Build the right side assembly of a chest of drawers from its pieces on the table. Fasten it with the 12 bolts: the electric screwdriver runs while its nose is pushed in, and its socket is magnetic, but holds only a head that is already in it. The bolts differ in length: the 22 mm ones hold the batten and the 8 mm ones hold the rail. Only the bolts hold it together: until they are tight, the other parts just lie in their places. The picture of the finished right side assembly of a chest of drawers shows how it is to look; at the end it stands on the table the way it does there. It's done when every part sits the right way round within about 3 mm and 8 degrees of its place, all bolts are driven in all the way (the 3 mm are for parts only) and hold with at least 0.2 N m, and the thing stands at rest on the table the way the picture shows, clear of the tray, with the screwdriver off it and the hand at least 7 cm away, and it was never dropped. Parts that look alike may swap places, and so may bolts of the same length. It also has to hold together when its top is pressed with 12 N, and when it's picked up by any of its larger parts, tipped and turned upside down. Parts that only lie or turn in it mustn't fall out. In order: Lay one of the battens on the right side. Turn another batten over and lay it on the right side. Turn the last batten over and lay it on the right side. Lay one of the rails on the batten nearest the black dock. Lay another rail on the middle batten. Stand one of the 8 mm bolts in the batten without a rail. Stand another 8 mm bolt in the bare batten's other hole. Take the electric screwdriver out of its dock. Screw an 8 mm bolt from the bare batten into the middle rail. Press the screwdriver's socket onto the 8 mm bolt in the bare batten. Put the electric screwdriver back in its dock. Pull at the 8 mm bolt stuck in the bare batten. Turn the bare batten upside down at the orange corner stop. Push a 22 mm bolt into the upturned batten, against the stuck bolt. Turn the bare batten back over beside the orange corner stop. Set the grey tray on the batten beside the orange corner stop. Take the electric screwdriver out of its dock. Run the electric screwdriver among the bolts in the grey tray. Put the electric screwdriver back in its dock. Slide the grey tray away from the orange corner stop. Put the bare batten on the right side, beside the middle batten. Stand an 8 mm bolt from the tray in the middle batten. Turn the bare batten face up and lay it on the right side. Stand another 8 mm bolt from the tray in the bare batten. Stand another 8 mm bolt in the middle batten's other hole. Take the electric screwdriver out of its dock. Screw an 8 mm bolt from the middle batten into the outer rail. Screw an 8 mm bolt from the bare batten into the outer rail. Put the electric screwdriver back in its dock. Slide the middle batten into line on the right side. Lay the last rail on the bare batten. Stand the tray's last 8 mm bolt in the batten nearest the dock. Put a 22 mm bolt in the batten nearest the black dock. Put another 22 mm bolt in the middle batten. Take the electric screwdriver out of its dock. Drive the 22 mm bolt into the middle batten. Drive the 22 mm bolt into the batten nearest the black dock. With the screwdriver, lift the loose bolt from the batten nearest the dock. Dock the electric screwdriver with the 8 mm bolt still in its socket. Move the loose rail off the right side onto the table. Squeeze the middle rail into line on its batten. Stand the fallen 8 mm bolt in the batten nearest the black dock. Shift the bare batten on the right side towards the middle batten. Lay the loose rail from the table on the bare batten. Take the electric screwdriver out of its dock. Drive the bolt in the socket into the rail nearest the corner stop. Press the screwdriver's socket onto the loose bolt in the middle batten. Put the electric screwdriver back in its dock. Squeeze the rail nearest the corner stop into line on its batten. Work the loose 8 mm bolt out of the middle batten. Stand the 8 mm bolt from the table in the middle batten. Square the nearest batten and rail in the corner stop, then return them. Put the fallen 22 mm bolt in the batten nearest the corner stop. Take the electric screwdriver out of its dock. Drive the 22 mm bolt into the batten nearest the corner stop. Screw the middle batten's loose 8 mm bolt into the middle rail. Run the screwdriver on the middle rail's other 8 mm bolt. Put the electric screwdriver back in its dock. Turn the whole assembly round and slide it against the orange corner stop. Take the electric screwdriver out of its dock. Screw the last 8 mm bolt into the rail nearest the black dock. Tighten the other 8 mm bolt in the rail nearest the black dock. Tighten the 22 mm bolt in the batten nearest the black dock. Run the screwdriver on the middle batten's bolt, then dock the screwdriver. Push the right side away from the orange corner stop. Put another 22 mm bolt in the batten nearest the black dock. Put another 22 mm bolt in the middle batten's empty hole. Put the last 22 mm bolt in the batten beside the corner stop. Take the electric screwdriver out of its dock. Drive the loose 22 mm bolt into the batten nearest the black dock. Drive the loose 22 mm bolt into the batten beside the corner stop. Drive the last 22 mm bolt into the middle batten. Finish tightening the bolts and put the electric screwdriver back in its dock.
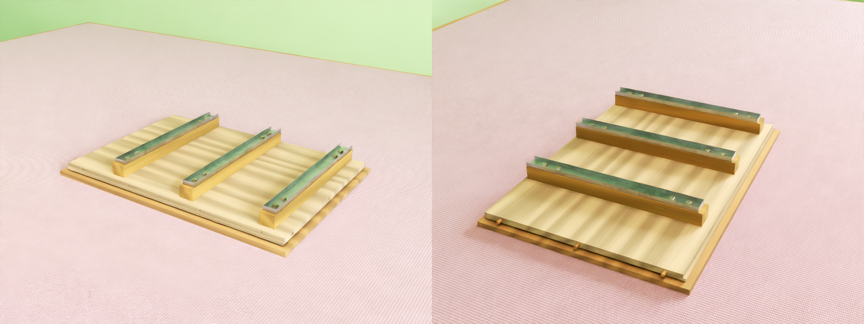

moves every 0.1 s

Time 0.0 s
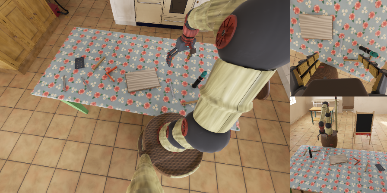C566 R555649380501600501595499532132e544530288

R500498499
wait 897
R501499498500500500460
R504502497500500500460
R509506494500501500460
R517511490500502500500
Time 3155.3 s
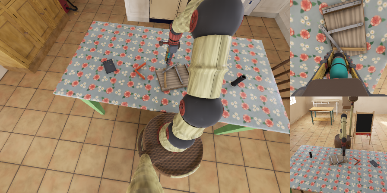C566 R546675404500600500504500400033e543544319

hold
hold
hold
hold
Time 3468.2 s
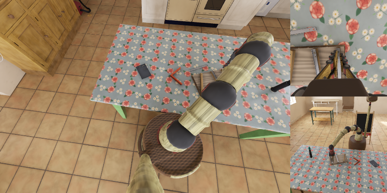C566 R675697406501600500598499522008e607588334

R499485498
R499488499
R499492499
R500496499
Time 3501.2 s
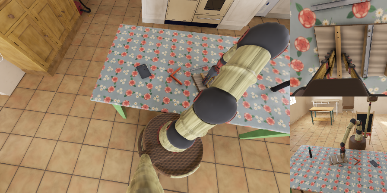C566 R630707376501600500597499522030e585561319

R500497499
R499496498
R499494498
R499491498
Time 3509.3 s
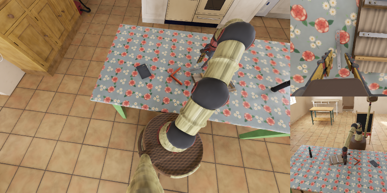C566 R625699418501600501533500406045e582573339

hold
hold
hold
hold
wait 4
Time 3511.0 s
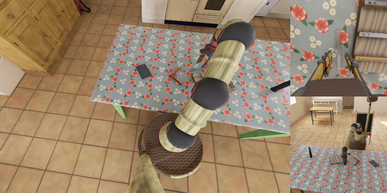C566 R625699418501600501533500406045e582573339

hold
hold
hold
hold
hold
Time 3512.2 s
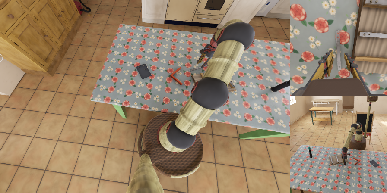C566 R625701418501600500533500406036e582574340

R498512498500500500490
R499513499
R499513499
R499511499
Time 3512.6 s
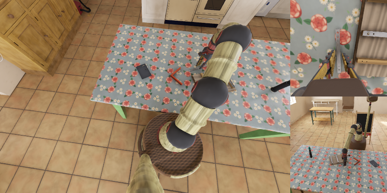C566 R624706418500600500533500406025e583578341

R499509499
R500506499
R500503499
R499501499
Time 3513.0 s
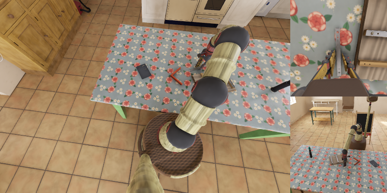C566 R624711418500600500533500406026e583580342

hold
hold
hold
hold
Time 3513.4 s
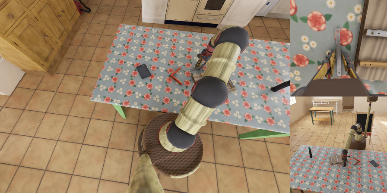C566 R624711418500600500533500406026e583580343

hold
hold
hold
hold
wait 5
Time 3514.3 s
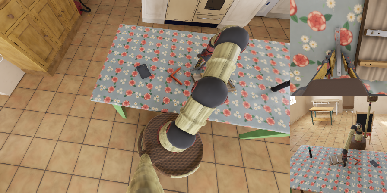C566 R624711418500600500533500406026e583580343

hold
hold
hold
hold
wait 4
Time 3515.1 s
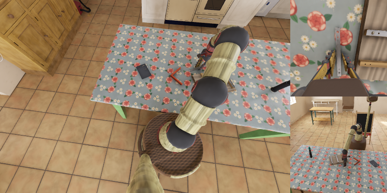C566 R624711418500600500533500406026e583580343

hold
hold
hold
hold
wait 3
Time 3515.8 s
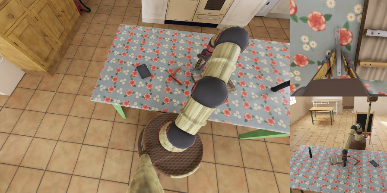C566 R624711418500600500533500406026e583580343

hold
hold
hold
hold
R500498499500500500474
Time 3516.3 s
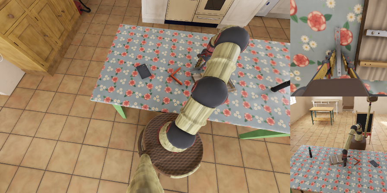C566 R624711418500600500533500406026e583580343

hold
hold
R499498499
hold
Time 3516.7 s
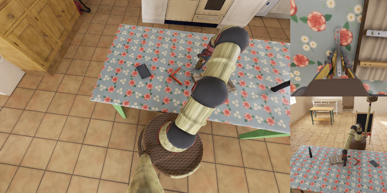C566 R624711418500600500533500406015e583580343

hold
hold
hold
hold
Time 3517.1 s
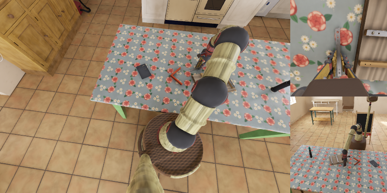C566 R624711418500600500533500406014e583580343

hold
hold
hold
hold
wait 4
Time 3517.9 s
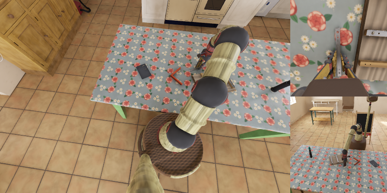C566 R624711418500600500533500406014e583580343

hold
hold
hold
hold
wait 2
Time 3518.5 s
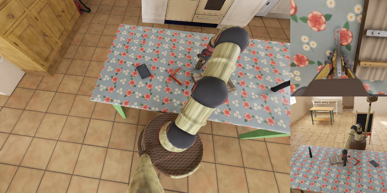C566 R624711418500600500533500406014e583580343

hold
hold
hold
hold
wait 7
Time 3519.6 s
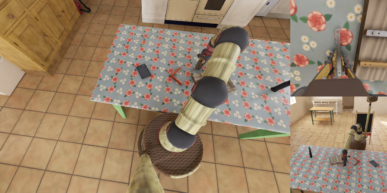C566 R624711418500600500533500406014e583580343

hold
hold
hold
hold
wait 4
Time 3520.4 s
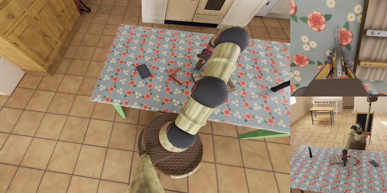C566 R624711418500600500533500406014e583580343

hold
hold
hold
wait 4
R499494499
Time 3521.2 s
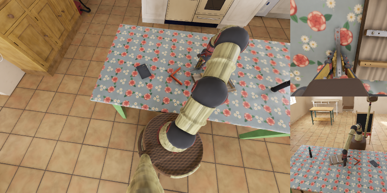C566 R624711418500600500533500406014e583580343

R500490499
R500483498
R499478498
R499472499500501500500
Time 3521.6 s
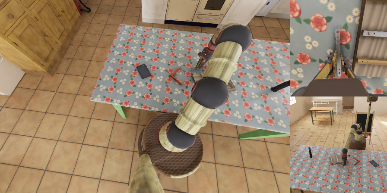C567 R624706417501600500533500406014e582576341

R499471497500503500500
R500473494500507500500
R501479488500512500500
R502485481500519500500
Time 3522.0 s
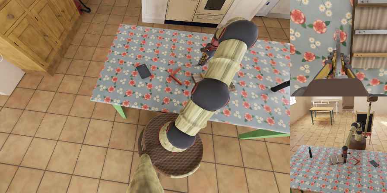C566 R624695415501600501523501403014e581570337

R503490476500525500500
R504493473499530500500
R504496471499533500500
R503497470500534500500
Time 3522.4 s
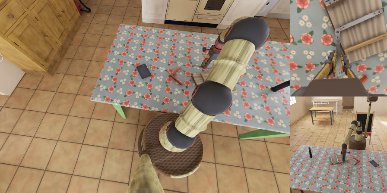C566 R626693405501600500481501402014e581564330

R503497470500534500500
R504496469500534500500
R504498469499534500500
R504498469499534500500
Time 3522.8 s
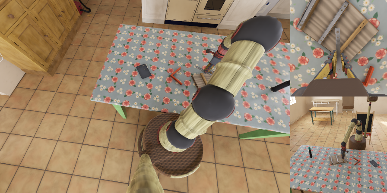C566 R628693392501600501436501423014e581559323

R503498470500533500500
R503499471500532500500
R502500473500529500500
R502504478499523500500
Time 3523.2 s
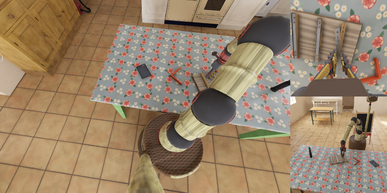C566 R629693381500600501410501457014e581555317

R502509484499517500500
R501512491500510500500
R500512495500504499500
R499509497500501499500
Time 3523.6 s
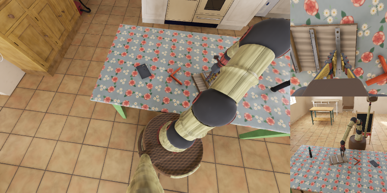C566 R630698376500600500403500477014e583556316

R499506498
R500503499
R500501498
hold
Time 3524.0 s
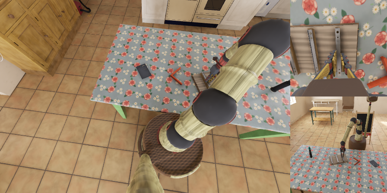C566 R630700376501600500403501477014e583557317

hold
hold
hold
hold
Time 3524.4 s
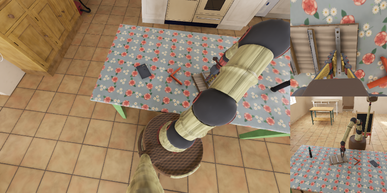C566 R630701376501600500403501477014e583557317

hold
hold
hold
hold
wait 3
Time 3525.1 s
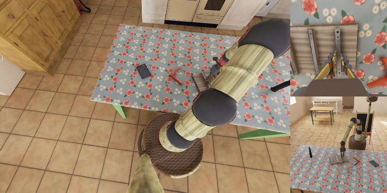C566 R630701376501600500403501477014e583557317

hold
hold
hold
hold
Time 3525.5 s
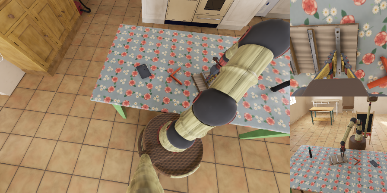C566 R630701376501600500403501477014e583557317

hold
hold
hold
hold
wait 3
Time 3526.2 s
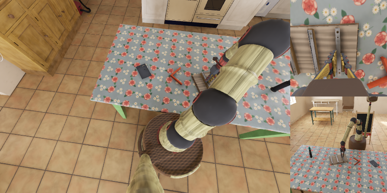C566 R630701376501600500403501477014e583557317

hold
hold
hold
hold
hold
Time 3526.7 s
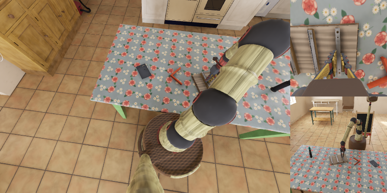C566 R630701376501600500403501477014e583557317

hold
hold
hold
hold
hold
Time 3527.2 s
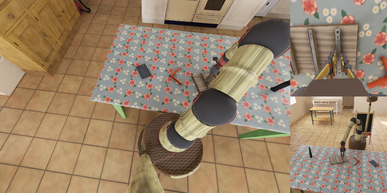C566 R630701376501600500403501477014e583557317

hold
hold
hold
hold
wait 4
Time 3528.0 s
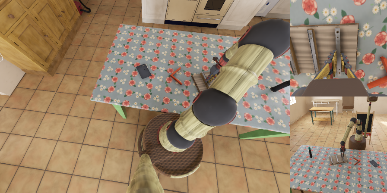C566 R630701376501600500403501477014e583557317

hold
hold
hold
hold
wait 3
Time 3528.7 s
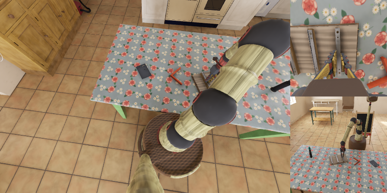C566 R630701376501600500403501477014e583557317

hold
hold
R499500499
R499501499
R499503499500501501500
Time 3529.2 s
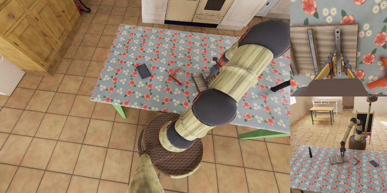C566 R630701376501600500403501477014e583558317

R500504500
R500504499
R499502499
R499500499
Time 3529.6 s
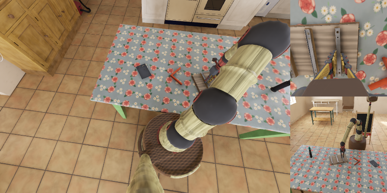C566 R630704376500600500402500478014e584559318

R500499499
hold
hold
hold
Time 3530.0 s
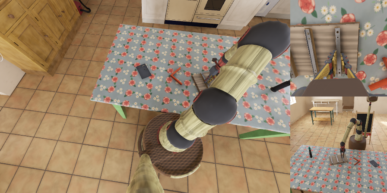C566 R630704376500600500402500478014e585559319

hold
hold
hold
hold
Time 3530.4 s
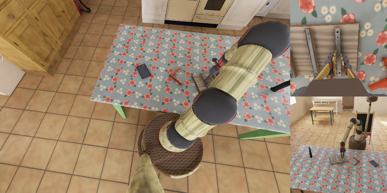C566 R630704376500600500402500478014e585559319

hold
hold
hold
hold
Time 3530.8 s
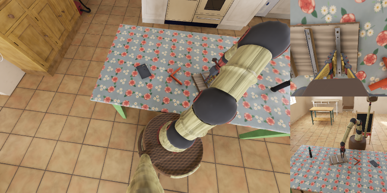C566 R630704376500600500402500478014e585559319

hold
hold
hold
hold
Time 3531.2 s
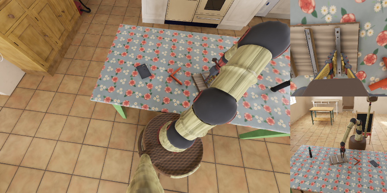C566 R630704376500600500402500478014e585559319

hold
hold
hold
hold
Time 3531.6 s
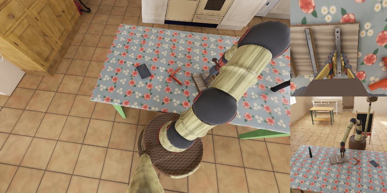C566 R630704376500600500402500478014e585559319

hold
hold
hold
hold
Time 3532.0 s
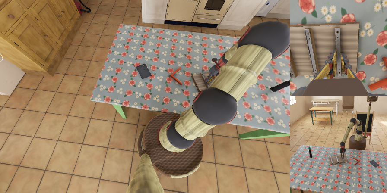C566 R630704376500600500402500478014e585559319

hold
hold
hold
hold
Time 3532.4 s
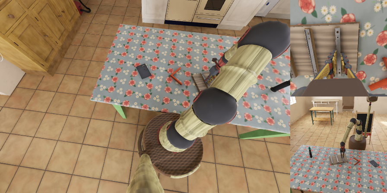C566 R630704376500600500402500478014e585559319

hold
hold
hold
hold
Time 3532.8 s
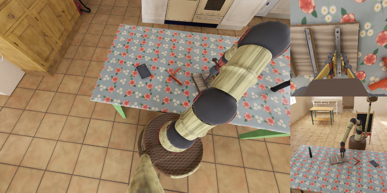C566 R630704376500600500402500478014e585559319

hold
hold
hold
hold
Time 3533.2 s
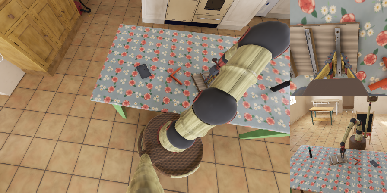C566 R630704376500600500402500478014e585559319

hold
hold
hold
hold
